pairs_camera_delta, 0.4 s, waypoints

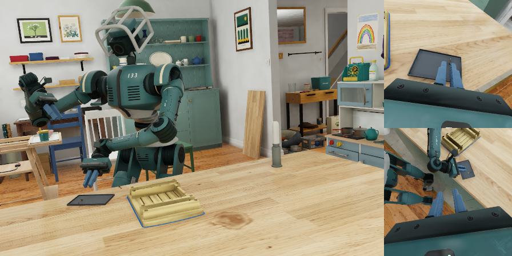R -576 -48 1455, 64 75 -13, -24 3 -97, 24. L -398 214 1310, -11 64 -76, -98 5 18, 10. Base. Camera 447, -8 -98 -16

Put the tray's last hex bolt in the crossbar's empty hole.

R: position x=+0 y=+0 z=+0 rotation rx=-0.1 ry=+0.0 rz=+0.0 | L: position x=-6 y=+12 z=+4 rotation rx=-0.1 ry=+0.0 rz=+0.0 | base forward=+0 left=+0 turn_left=+0.0
